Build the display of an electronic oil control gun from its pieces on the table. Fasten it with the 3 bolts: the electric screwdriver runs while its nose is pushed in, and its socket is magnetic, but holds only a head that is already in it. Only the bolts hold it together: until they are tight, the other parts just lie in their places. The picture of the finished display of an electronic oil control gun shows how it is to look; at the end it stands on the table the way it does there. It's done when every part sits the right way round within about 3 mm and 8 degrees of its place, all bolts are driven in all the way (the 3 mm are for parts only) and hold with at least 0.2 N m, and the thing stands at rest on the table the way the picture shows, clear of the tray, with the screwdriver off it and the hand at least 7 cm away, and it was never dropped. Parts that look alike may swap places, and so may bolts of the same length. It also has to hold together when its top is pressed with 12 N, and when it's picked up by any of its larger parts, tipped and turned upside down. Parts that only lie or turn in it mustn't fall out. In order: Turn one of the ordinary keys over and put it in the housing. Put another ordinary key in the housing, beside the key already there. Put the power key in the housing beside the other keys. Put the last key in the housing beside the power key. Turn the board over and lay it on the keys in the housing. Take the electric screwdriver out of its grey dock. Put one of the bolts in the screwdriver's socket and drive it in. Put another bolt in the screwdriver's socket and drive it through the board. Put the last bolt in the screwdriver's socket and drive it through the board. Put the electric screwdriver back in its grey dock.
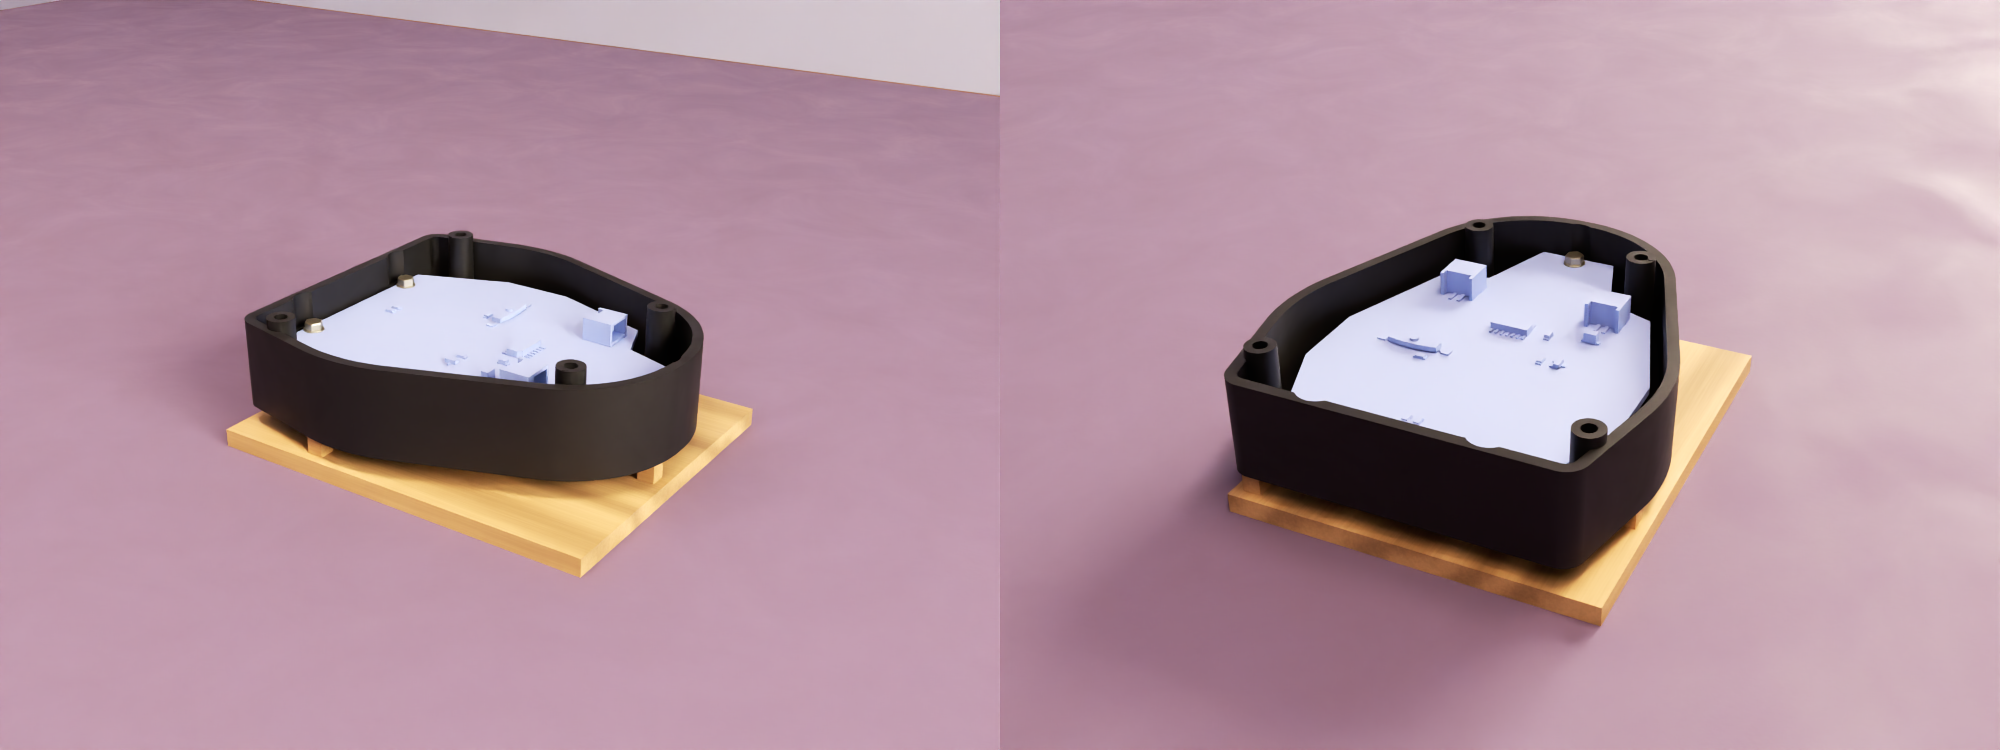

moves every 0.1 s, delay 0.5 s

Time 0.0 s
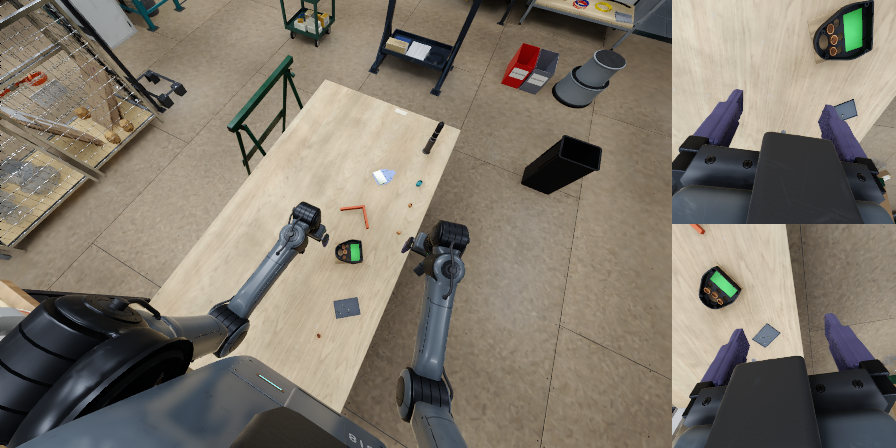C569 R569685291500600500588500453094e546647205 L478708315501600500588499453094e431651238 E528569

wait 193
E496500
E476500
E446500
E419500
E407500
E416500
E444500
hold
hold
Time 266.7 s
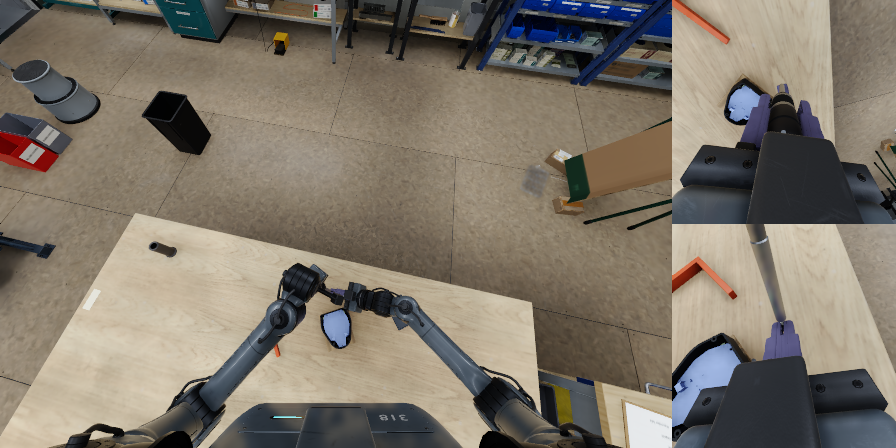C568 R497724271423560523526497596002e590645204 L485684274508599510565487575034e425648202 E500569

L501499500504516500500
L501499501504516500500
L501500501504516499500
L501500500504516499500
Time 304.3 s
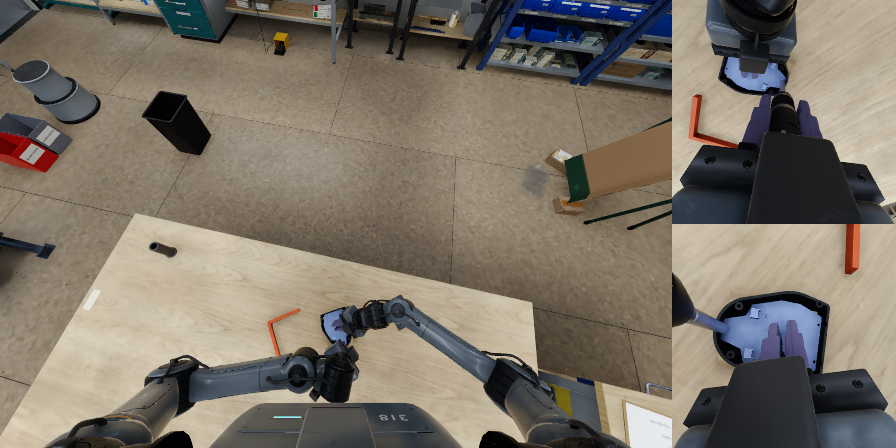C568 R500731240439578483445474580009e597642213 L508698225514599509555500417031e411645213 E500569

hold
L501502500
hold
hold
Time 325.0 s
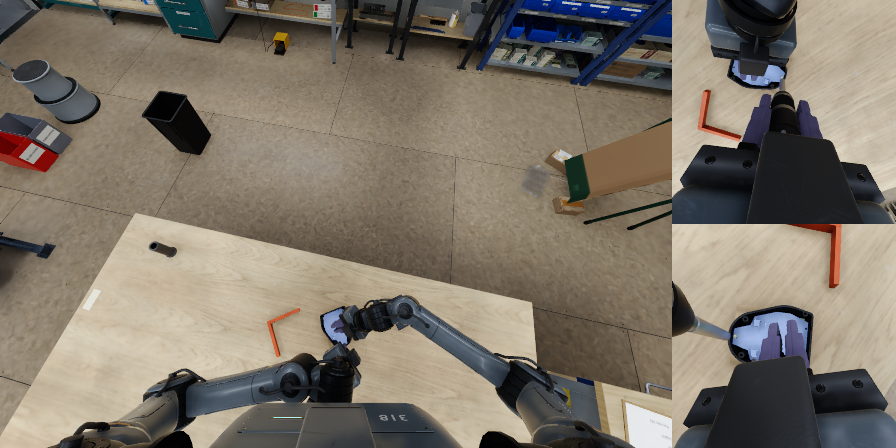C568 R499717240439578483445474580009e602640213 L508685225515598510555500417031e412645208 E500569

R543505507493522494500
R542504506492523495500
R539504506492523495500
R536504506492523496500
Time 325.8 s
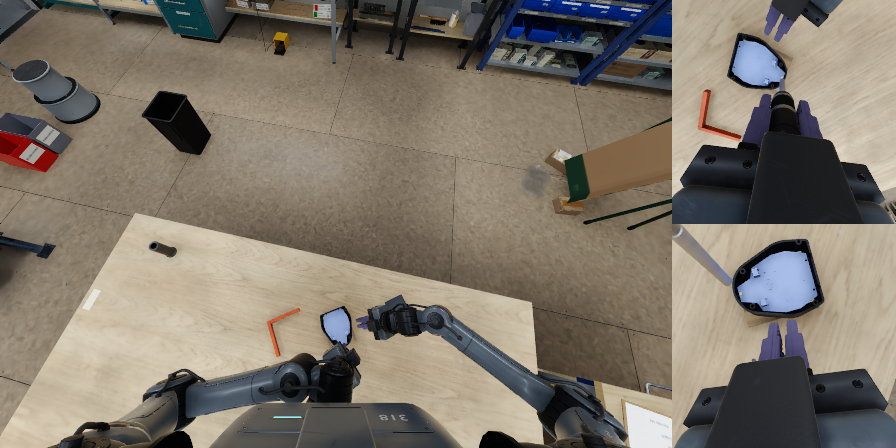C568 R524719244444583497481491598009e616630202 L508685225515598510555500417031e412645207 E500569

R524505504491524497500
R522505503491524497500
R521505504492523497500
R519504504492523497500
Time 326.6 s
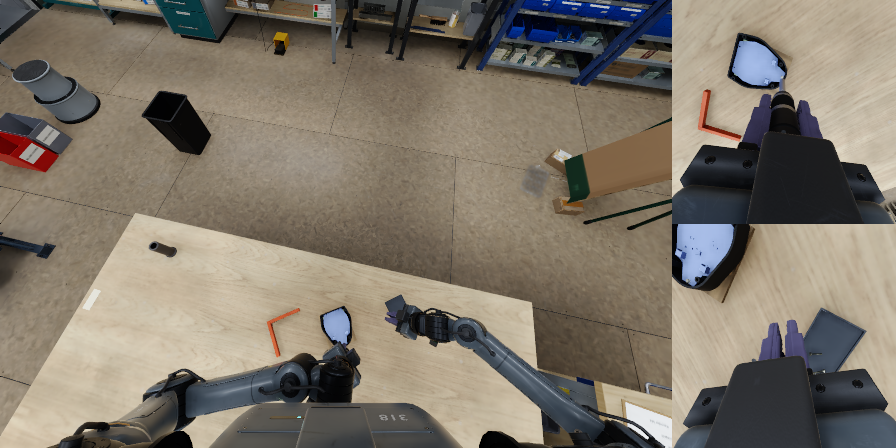C568 R550723248456589511551515585009e623621192 L508685225515598510555500417031e412645207 E500569

R511505503492523497500
R510505501492523496500
R508505501492524496500
R506505501492524496500
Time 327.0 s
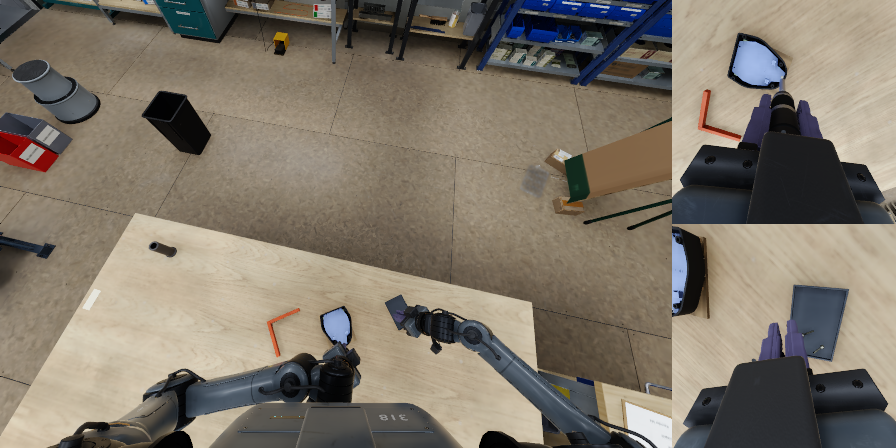C568 R558725249465593514578521559009e622621188 L508685225515598510555500417031e412645207 E500569

R505505501493523495500
R505505501493523495500
R504505500493524494500
R502505501494524494500
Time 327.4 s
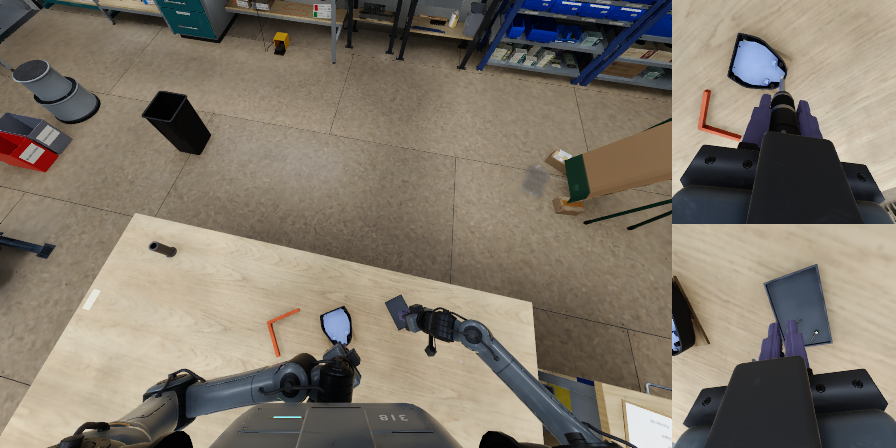C568 R563727250475596513595522524009e619623184 L508685225515598510555500417031e412645207 E500569

R501505500494522494500
R501507500494520494500
R500509500495516495500
R500510500497511496500
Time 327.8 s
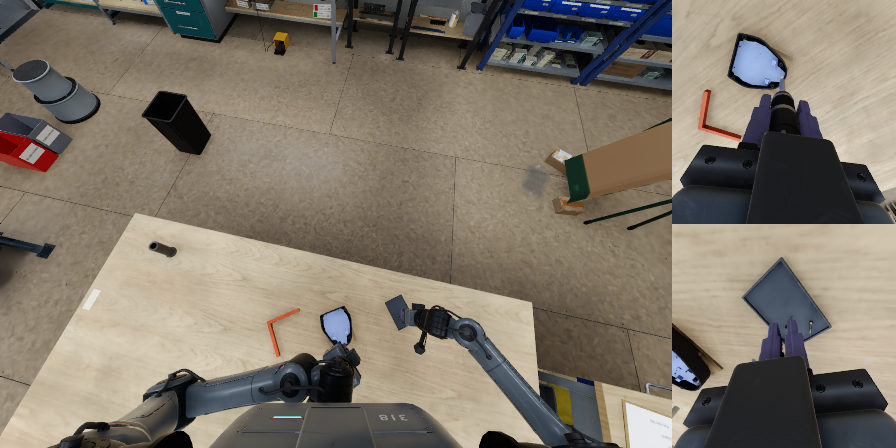C568 R566729250485598509598516486009e612628182 L508685225515598510555500417031e412645207 E500569

R500509500499507498500
R500507500499503499500
R500505500
hold
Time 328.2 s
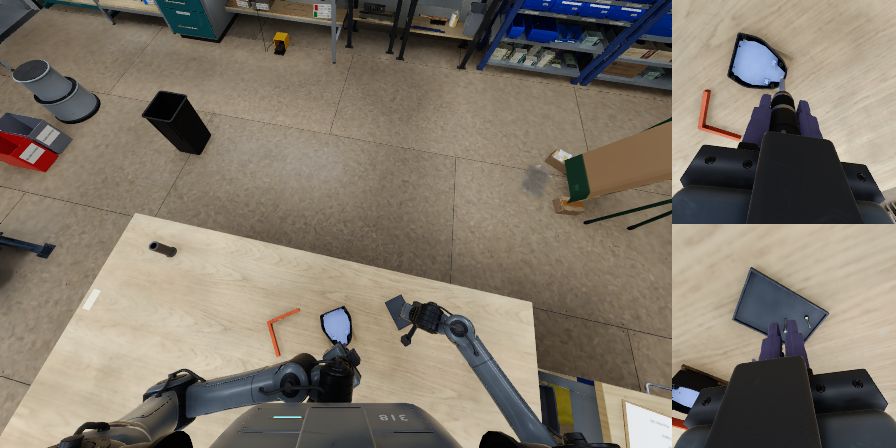C568 R566732250496600503588505452009e602634180 L508685225515598510555500417031e412645207 E500569

hold
hold
hold
hold
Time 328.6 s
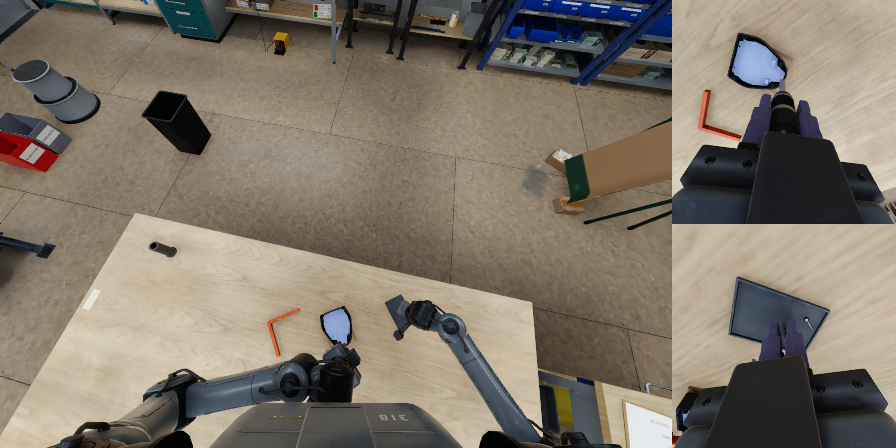C568 R566736250500600500581500442009e598636181 L508685225515598510555500417031e412645207 E500569

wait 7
R500501500
R500502500
R500503500
R500504500
R500505500
R500505500
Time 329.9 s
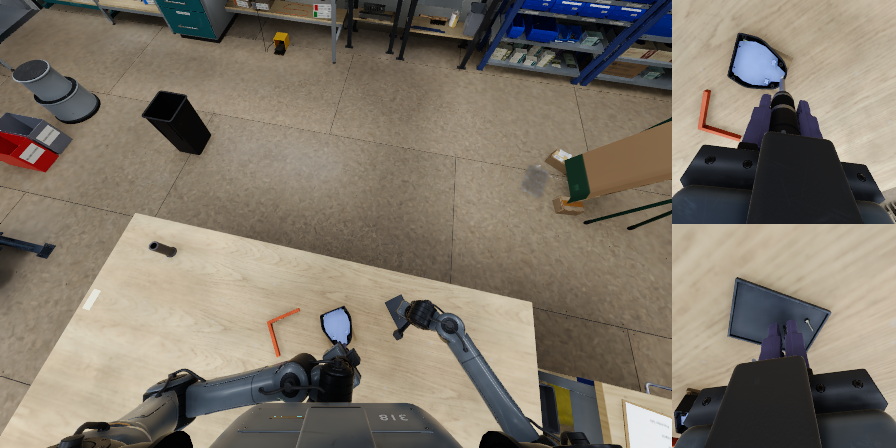C568 R566736250500600500582500442009e598636182 L508685225515598510555500417031e412645207 E500569

R500505501
R500505501
R500504500
R500503499
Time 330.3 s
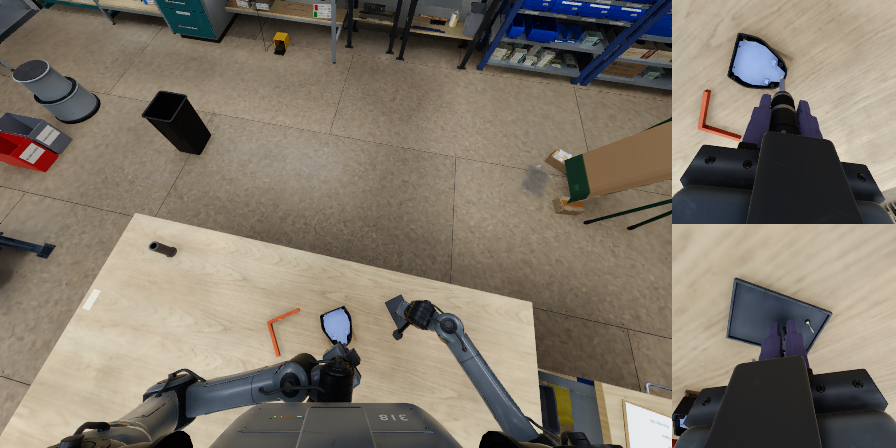C568 R566738250500600500582499442009e598637182 L508685225515598510555500417031e412645207 E500569

R500500500
hold
hold
hold
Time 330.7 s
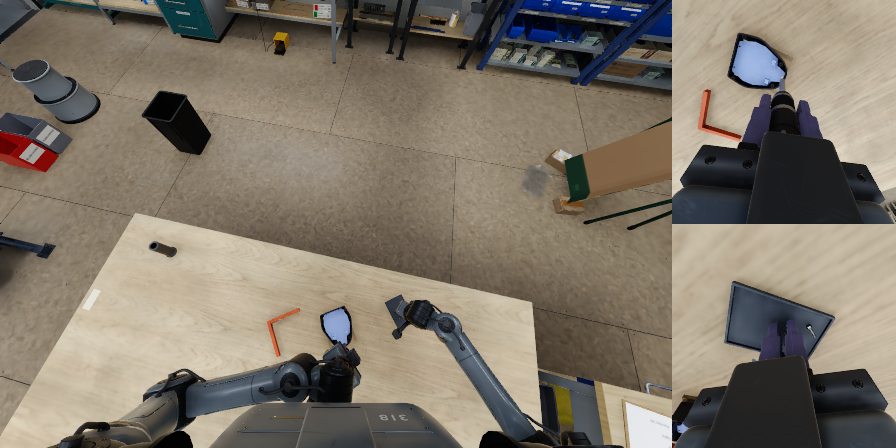C568 R566740250500600500582500442009e598637183 L508685225515598510555500417031e412645207 E500569

hold
hold
hold
hold
hold
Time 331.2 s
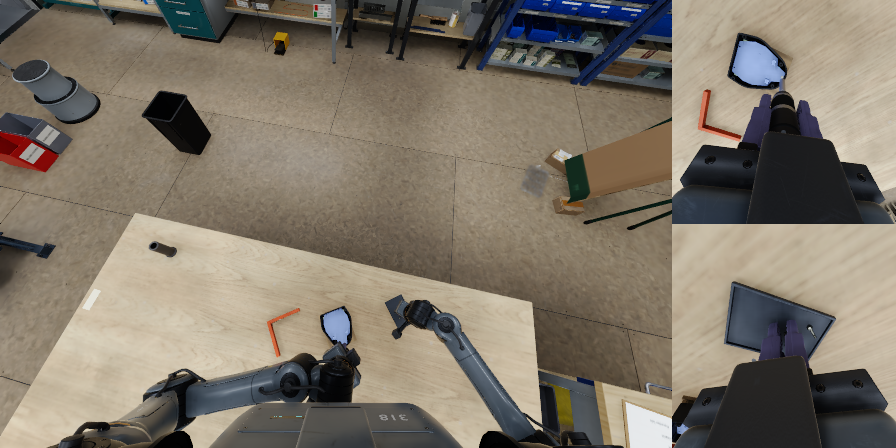C568 R566740251500600500582500442009e598637183 L508685225515598510555500417031e412645207 E500569

R500500499501500500491
hold
R500500500500500500500
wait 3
R500499499
R500495500
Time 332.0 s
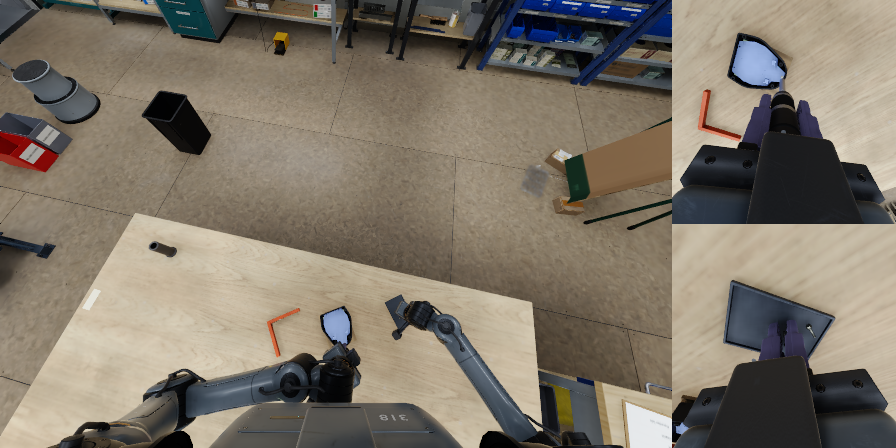C568 R566740250500600501582500442009e599637183 L508685225515598510555500417031e412645207 E500569

R501490500
R500483500
R499477500
R499475500
R500477500
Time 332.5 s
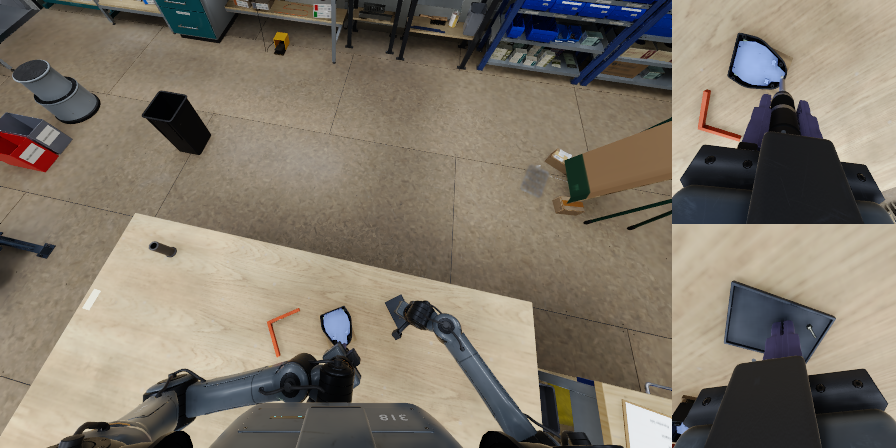C568 R566740250500600500582500442002e599637183 L508685225515598510555500417031e412645207 E500569

R500483500
R500490500
hold
R500499500
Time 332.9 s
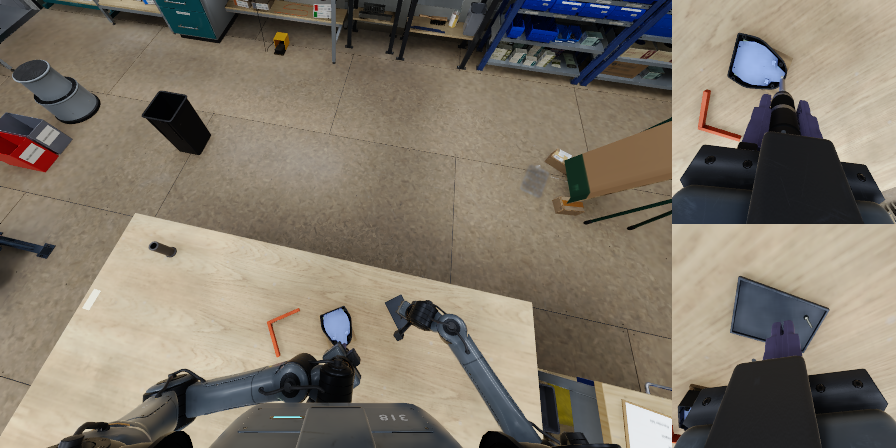C568 R566733250500600501582500442002e598636179 L508685225515598510555500417031e412645207 E500569

hold
R500500500
hold
hold
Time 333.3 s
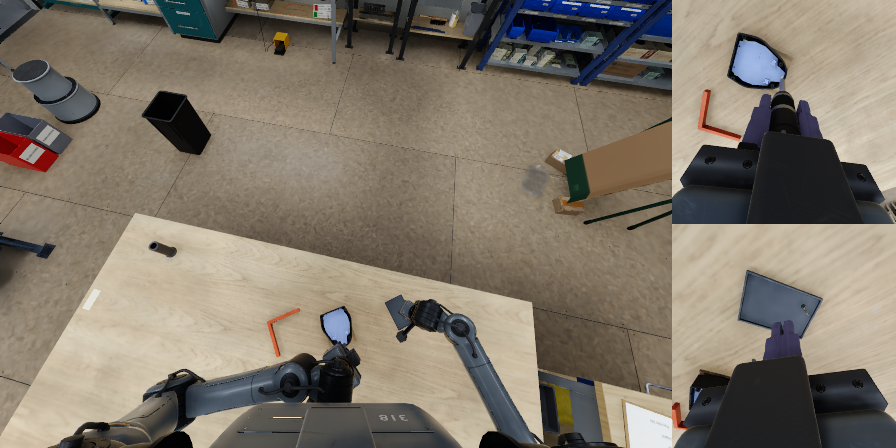C568 R566725250500600501582500442002e595636176 L508685225515598510555500417031e412645207 E500569

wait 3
L500499501
R499500501501500500500 L501499505500501499500
R497500502502501501500 L502500511501501497500
R495501504504502502500 L503501520502502495500
R493501505505503502500e514493500 L503501531503504494500
R491501506507504503500 L505501538504505492500
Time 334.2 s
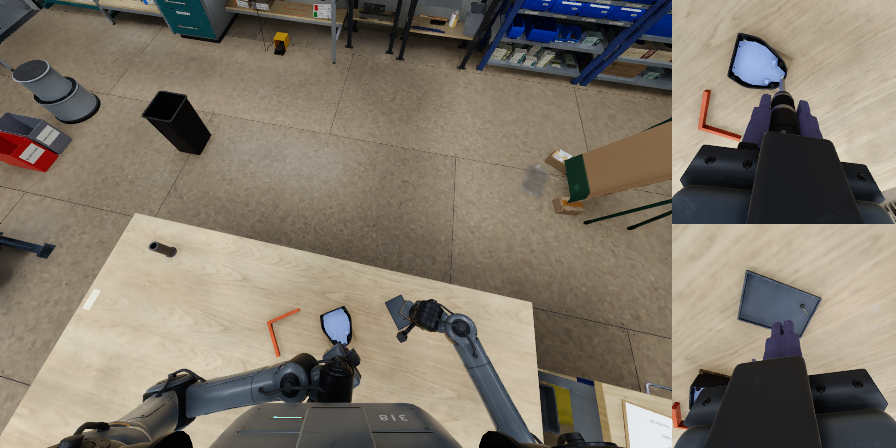C568 R566725250500600500582500442002e594636176 L508685225515598510555500417031e412645207 E500569

R489501507508505505500 L507502542505506489500
R485501509508507507500 L506504544507507487500
R483501509507509509500 L504505542508507486500e507499483
R482502509505511512500 L501506539509508485500
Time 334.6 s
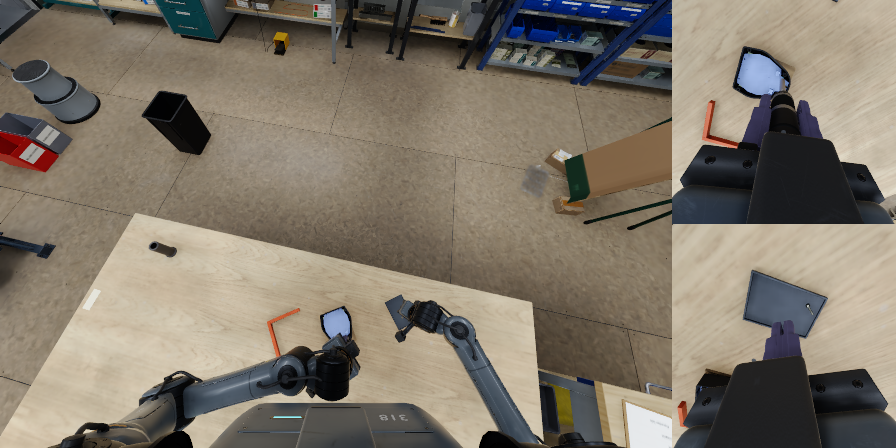C568 R565725251499600504580504440002e596635176 L509685232521597512553499415031e412645206 E500569

R481502510504513515500 L500507531510508484500
R480501510502514517500 L499509520510508484500e477494504
R480501509499514518500 L496510511510507484500
R482501508497515518500 L495509501510507485500
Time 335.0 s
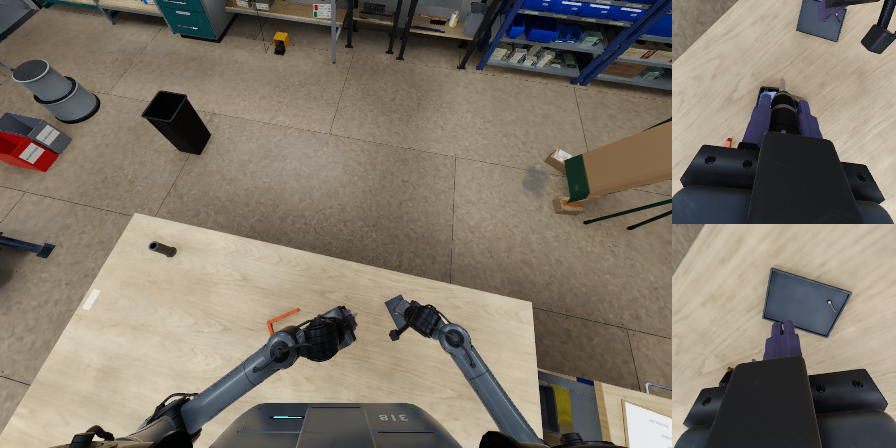C568 R559726255491598516573517434002e600632175 L512687250538591516544498410031e415645196 E500569

R484500507496515518500 L494509493509506487500
R485500507496515517500 L493510486508505488500
R487500506495514516500 L493509483508504489500
R488500505495512515500 L493508482507503491500
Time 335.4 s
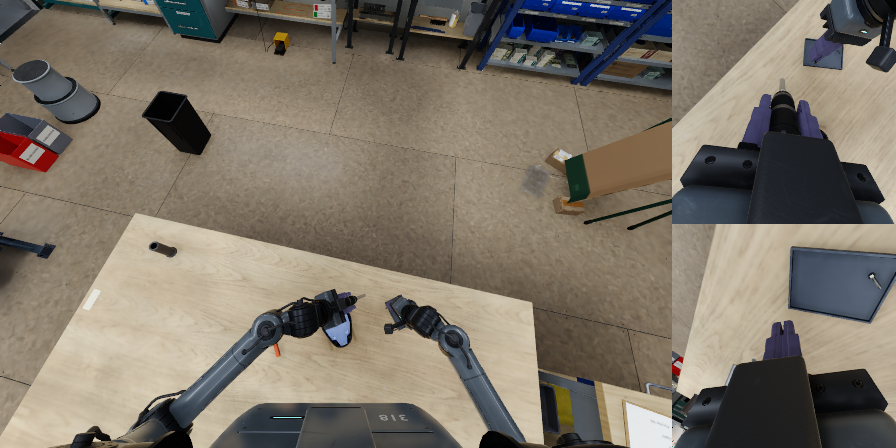C568 R552726259476594523556533424002e593634172 L512690261558578522534501406031e410643195 E500569

R491499504496510512500 L494506484506503493500
R495500503497506508500 L496504488504502496500
R497500502498503504500 L498502493502501498500
hold
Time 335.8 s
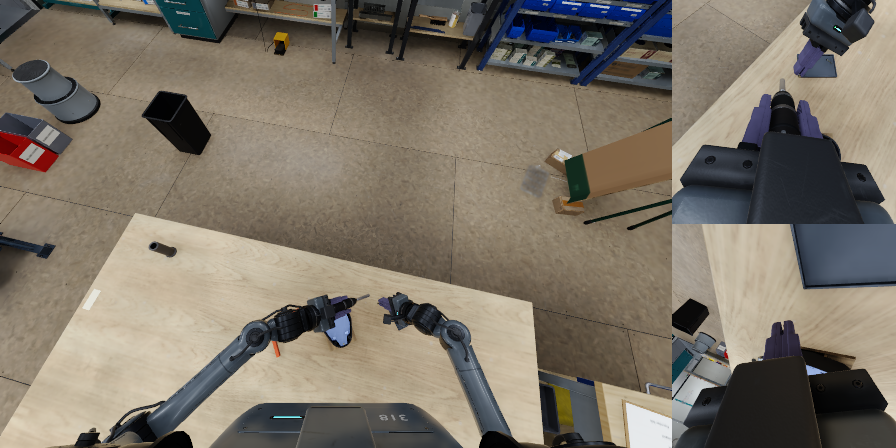C568 R543726262455585527523540411002e585638173 L509695258576559526525509404031e401639191 E500569

R500500501500501500500 L500500500500500499500
R500500500
hold
L500499500
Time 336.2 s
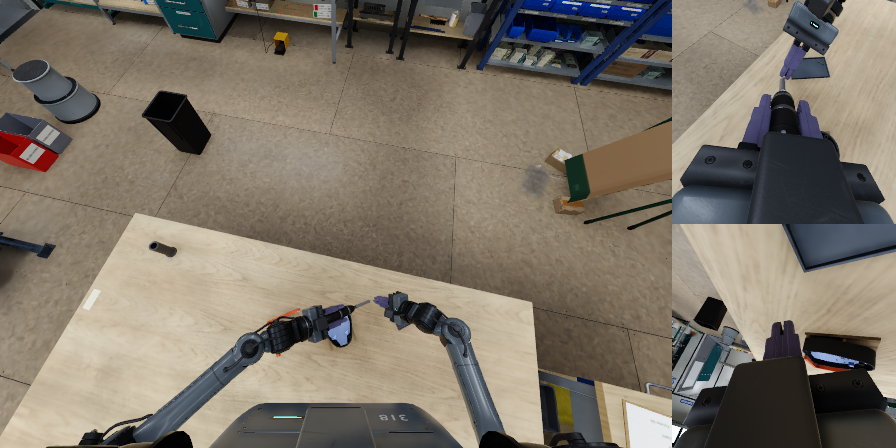C568 R540726264445579529505537407002e581640175 L507698252582550527523514404031e397635186 E500569

hold
hold
hold
hold
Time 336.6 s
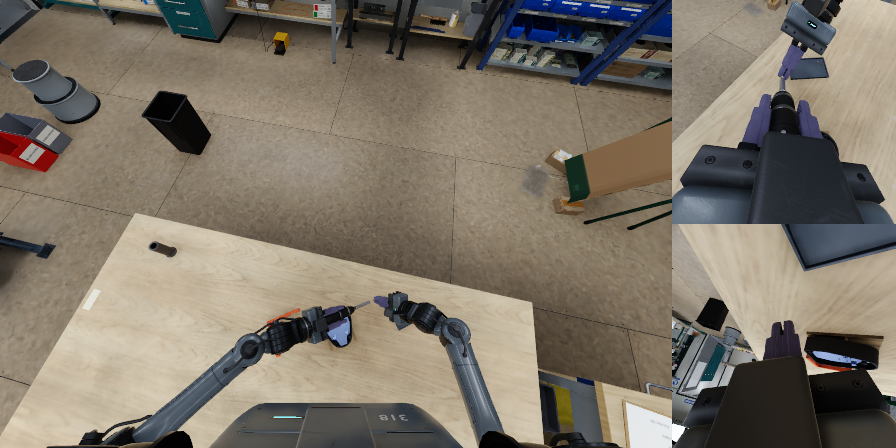C568 R540726264445579529504537407002e581640175 L507698252583549527523514404031e397635186 E500569

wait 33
R499499500
R497498499
R495496498
R492494497
R492494497
R495496498
R497498499
R498498499
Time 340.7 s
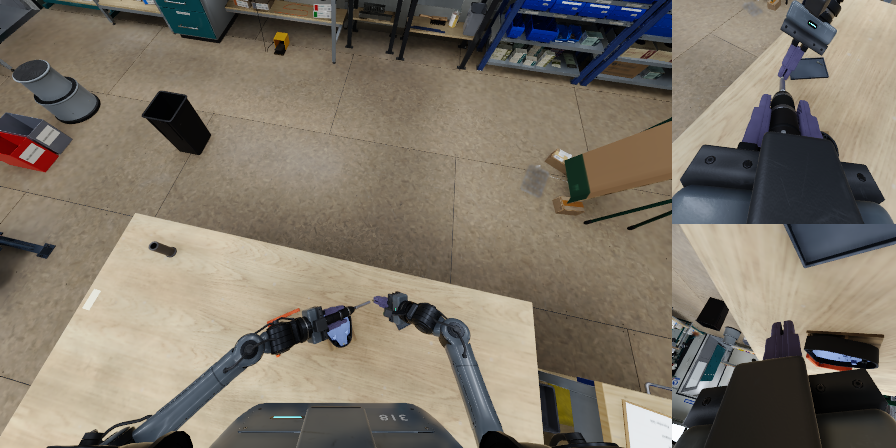C568 R539726264445579529504537407002e580640175 L507698252583550527523514404031e397635186 E500569

R498498499
R499498500
R499498501
R499499501
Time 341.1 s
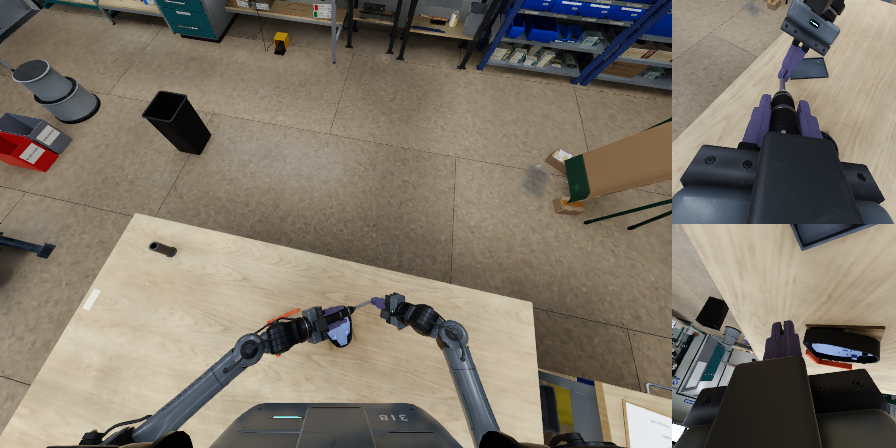C568 R536724263446579529504537407002e579640173 L507698252583550527523514404031e397635186 E500569

R498500501
R498501500
R499501499
R500501498
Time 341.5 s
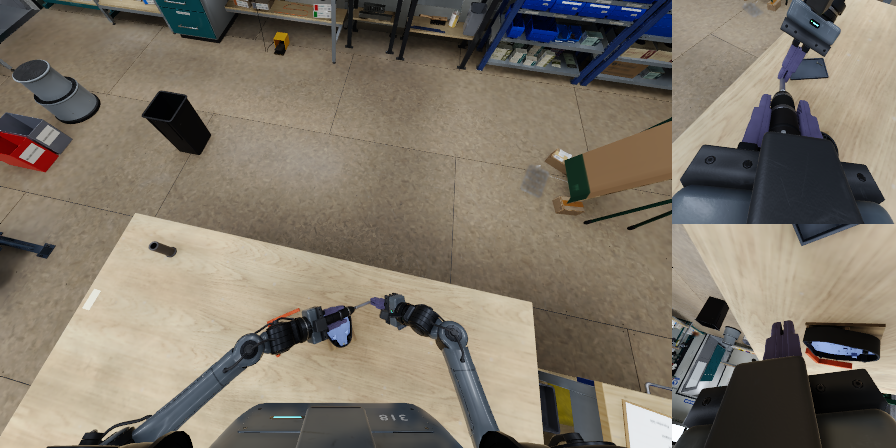C568 R536723263446579529504537407002e579639172 L507698252583549527523514404031e397635186 E500569

R500500498
R500499498
R501499499
R501498500
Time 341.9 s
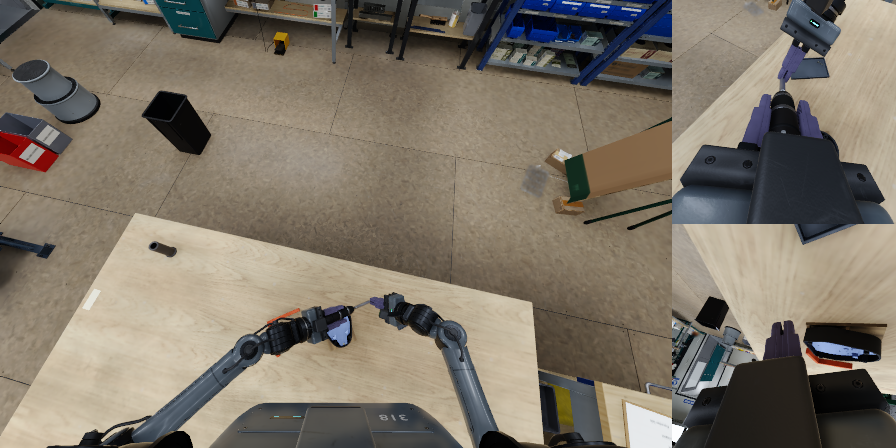C568 R535723263446579529504537407002e579640172 L507698252582550527523514404031e397635186 E500569

hold
R499500501
hold
R499500500
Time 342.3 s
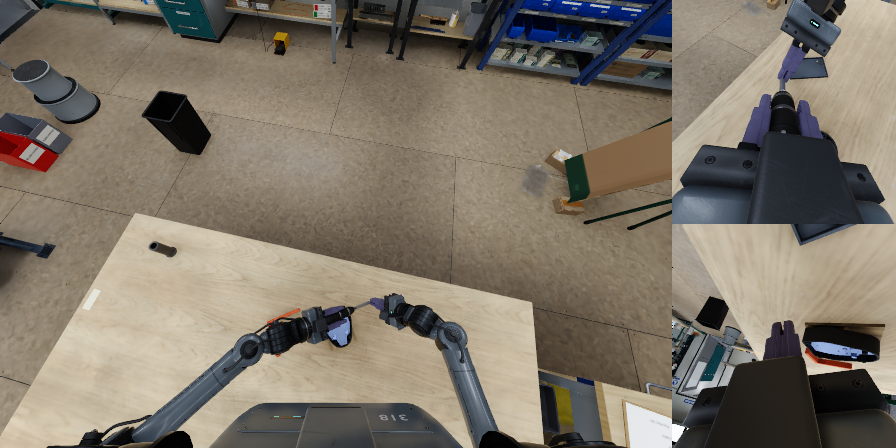C568 R535723262446579529504537407002e579639172 L507698251583550527523514404031e397635186 E500569

hold
hold
hold
hold
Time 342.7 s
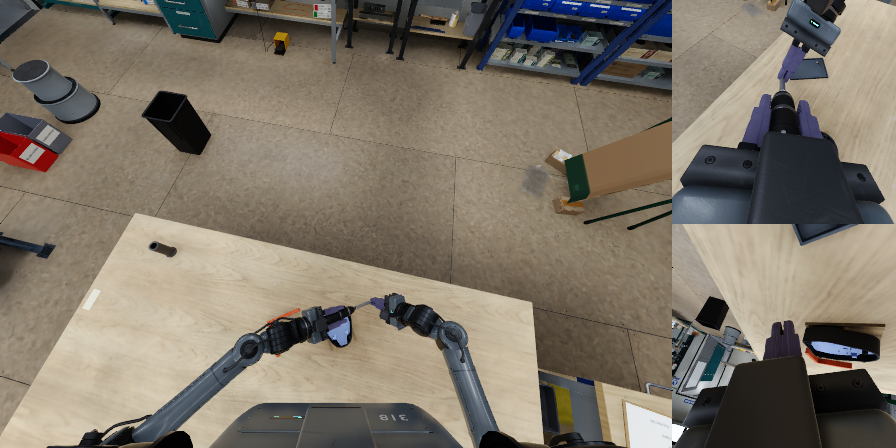C568 R536723263446579529504537407002e579639172 L507698252583549527523514404031e397635186 E500569

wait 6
L501500500499499499500
L501500501494495498500
L501500501489491496500
L500500501488490495500
L500500501488490495500
L500500501487490495500
L501500501487489495500
L501500501487489495500
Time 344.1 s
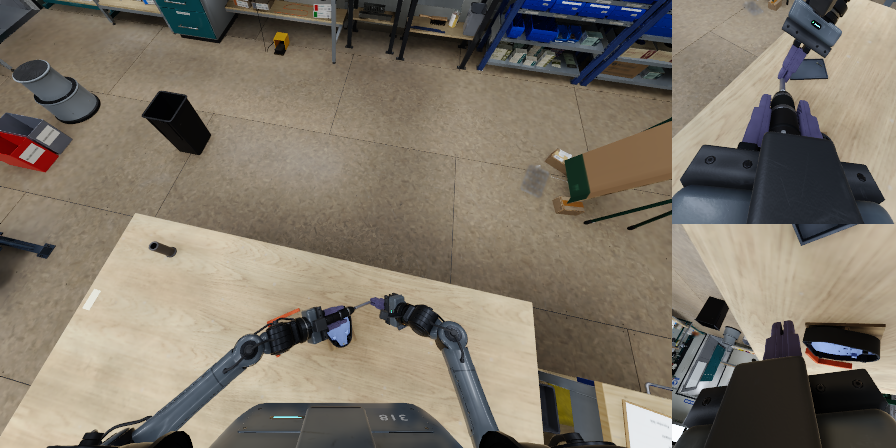C568 R536723263446579529504537407002e579639172 L507698252582549528526510404031e397635185 E500569

L501500501487490495500
L500501502487490495500
L500501501488490495500
L501501501488490495500
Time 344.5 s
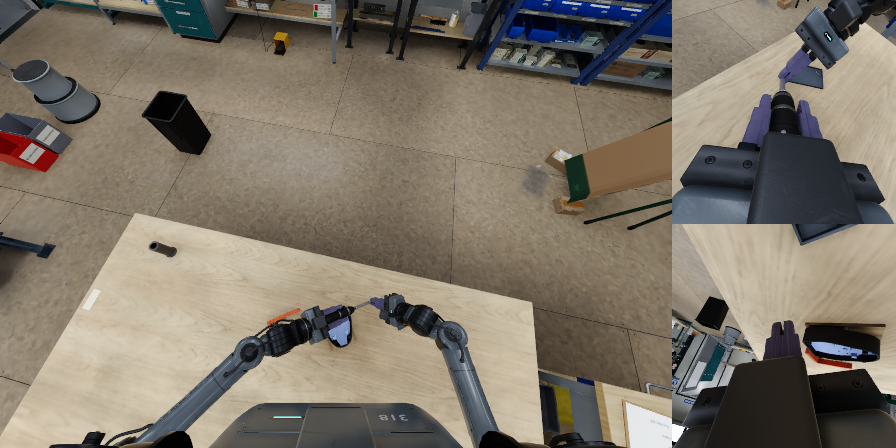C568 R536723263446579529504537407002e579639172 L507698252582549530540489409031e400635182 E500569

L501500501487489496500
L501500501487489496500
L500501501487490495500
L500501501488490495500
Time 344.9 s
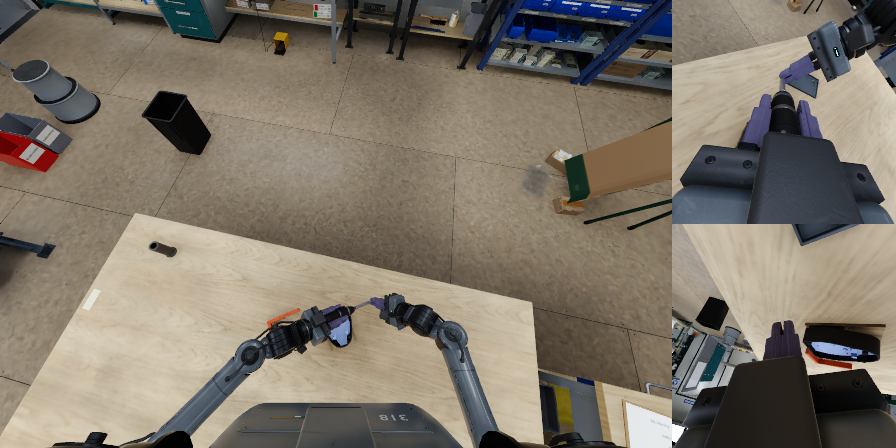C568 R536723263446579529504537407002e579639172 L506698252580550533552468421031e403635178 E500569

L500501501489491496500
L501500501493494497500
hold
L500500500
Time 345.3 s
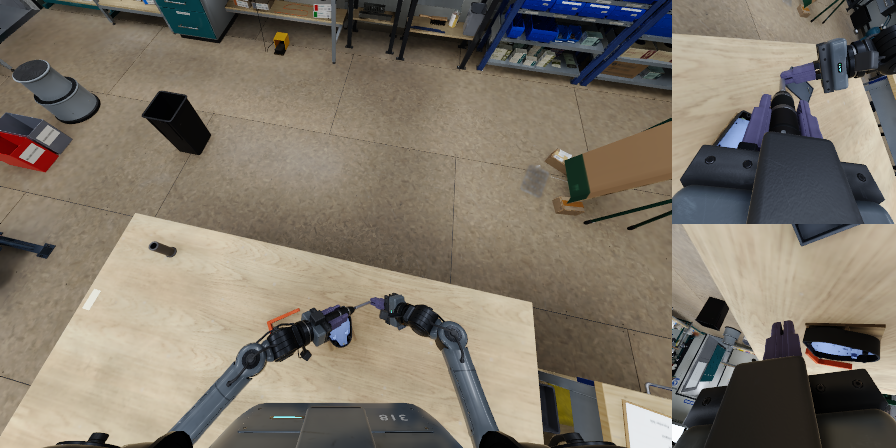C568 R536723263446579529504537407002e579639172 L506698252578551536561451438031e406635174 E500569

L500500500
hold
R500500500
hold
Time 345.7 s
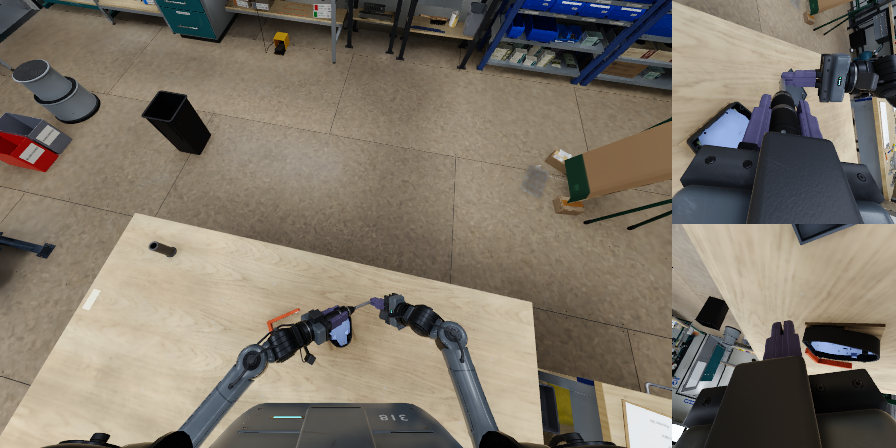C568 R536723262446579529504537407002e579639172 L506699253577552537564438454031e409634172 E500569

hold
hold
hold
hold
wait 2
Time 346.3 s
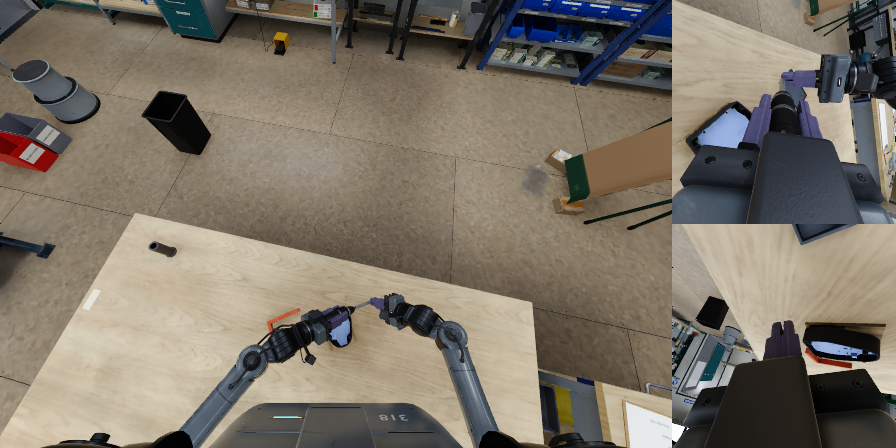C568 R535723263446579529504537407002e579639172 L506699253577552537564438455031e409634171 E500569

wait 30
R500500500500500500514
R500500500500500500511
hold
hold
hold
hold
hold
R501499500
R503497499 L500499500500500500500
R504494497499500499500 L498498502499500501500
R502493494499500496497e505495493 L495497505498499503500
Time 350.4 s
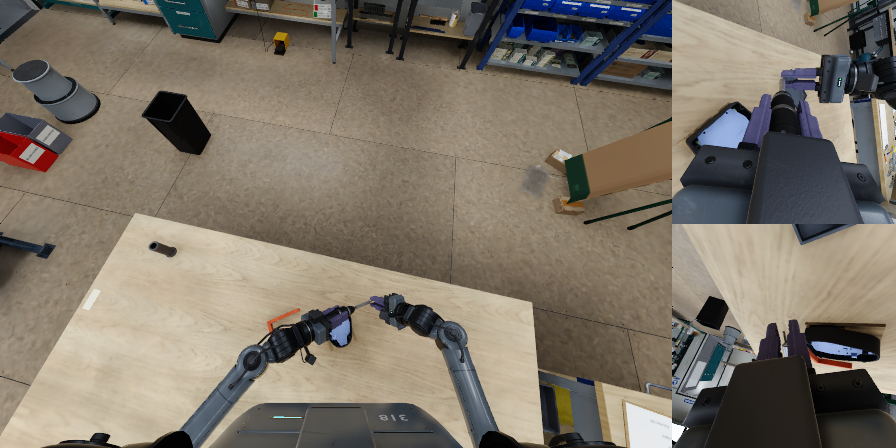C568 R535723262446579529504537407013e579639172 L506699253577552538564438455031e409634171 E500569

R496495492499500492506 L489494511496498507500
R488497489498500488500 L483492514493497511500
R478500487499500485500 L478489517491496516500
R472501486502499483500e476490477 L477487516489495519500
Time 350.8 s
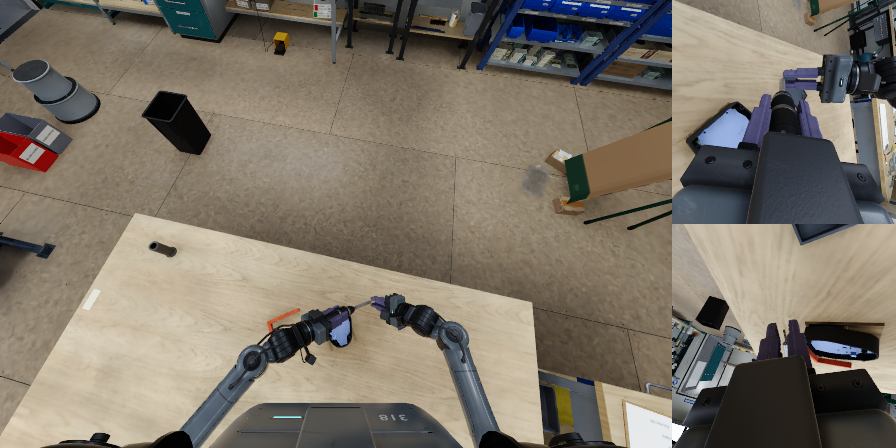C568 R536722262446579529504537407013e579639172 L506699253576553537565438455031e409634171 E500569

R470500485505499484500 L481486511489494519500
R470500485508499487500 L484487505490494519500
R471501485512498489500 L489488498490494519500
R470500486517498491500 L493489492489493520500
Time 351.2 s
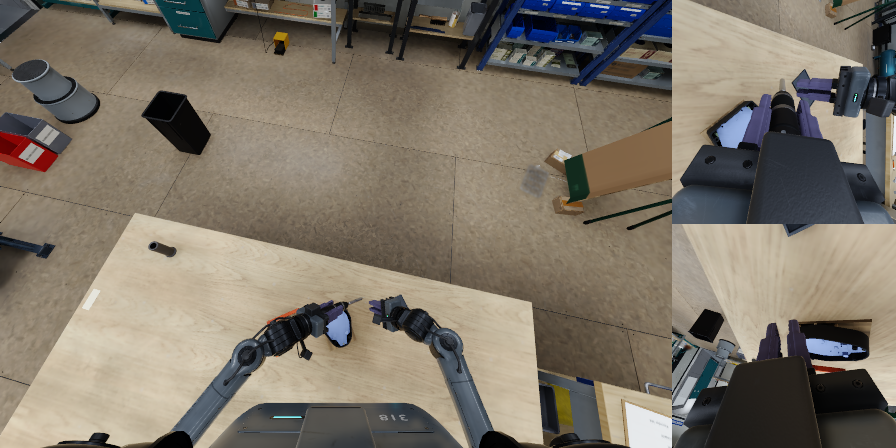C568 R533720258457586527509534406012e578637167 L500696258567566535574445462031e408635173 E500569

R470500488521499493500 L498490486490493520500
R471499490523499496500 L502490482491494518500
R475501493520499498500 L501495483493495515500
R483506494516500499500 L504501484495497511500
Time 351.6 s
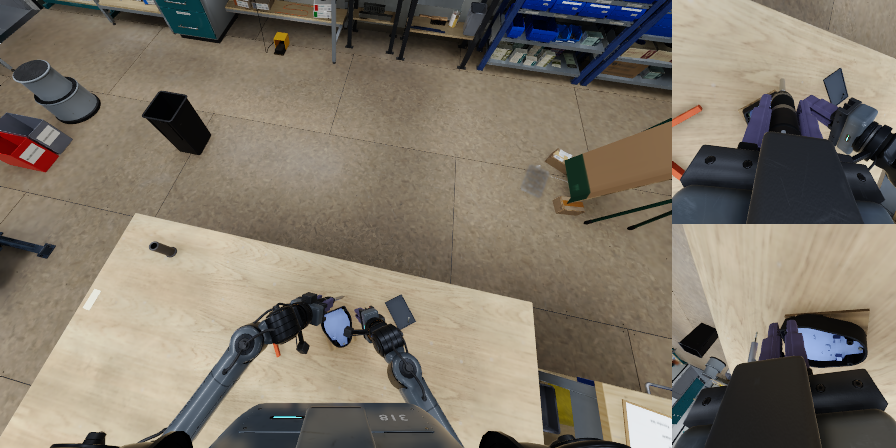C568 R521721252474591532517537409009e571633160 L493691262544585528589462475031e411639179 E500569

R490510497510500500500 L503505489497498507500
R494512499505500500500 L502507496498499503500
R498511500 L501507499
R500507500 L501505499
